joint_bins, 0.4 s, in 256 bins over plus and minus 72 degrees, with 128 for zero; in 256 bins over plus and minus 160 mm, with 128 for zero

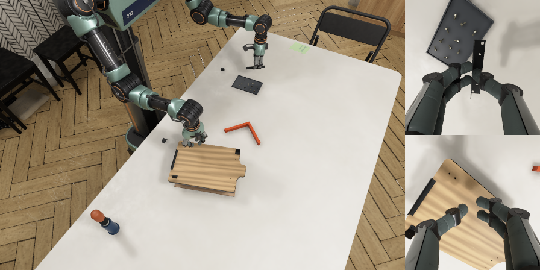R joints 26 9 79 14 -108 -63, 535 -281 146, -6 9 -99, 46 89 6, 12, tips 0 -15 146, 12 14 146, -12 14 147. L joints 23 11 74 14 -97 -57, 539 312 98, 0 -5 -100, -58 81 -4, 0, tips 0 7 146, 12 -7 147, -12 -7 147. Torso joints 814. Base. Camera 913 -745 1088, -33 45 -83, 85 52 -5

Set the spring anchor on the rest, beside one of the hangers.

128 128 128 128 128 128 25 128 128 128 128 128 128 128 128 128 145 115 111 115 127 50 1 128 128 128 128 128 128 128 128 128 128 128 128 128
